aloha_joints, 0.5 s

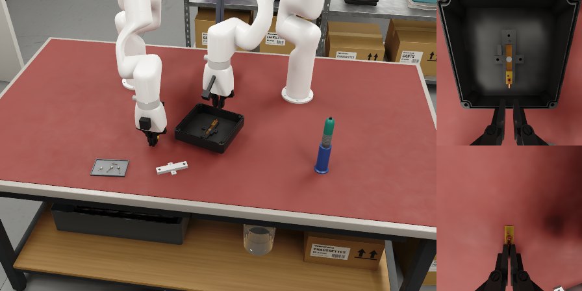R joints 37 13 -13 140 7 27 -155, 443 -167 785, 0 0 -100, 11 99 0, 4. L joints 39 -7 9 145 1 41 29, 317 48 877, 1 -1 -100, -30 -95 0, 12. Camera 1718 254 1869, -76 -11 -64, -15 99 0
[0.674, -0.128, 0.159, 2.533, 0.022, 0.722, 0.509, 0.14, 0.640, 0.230, -0.226, 2.449, 0.115, 0.469, -2.711, 0.04]

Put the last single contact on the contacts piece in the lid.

[0.643, -0.218, 0.068, 2.564, 0.019, 0.784, 0.156, 0.58, 0.658, 0.132, -0.234, 2.430, 0.058, 0.579, -2.642, 0.00]
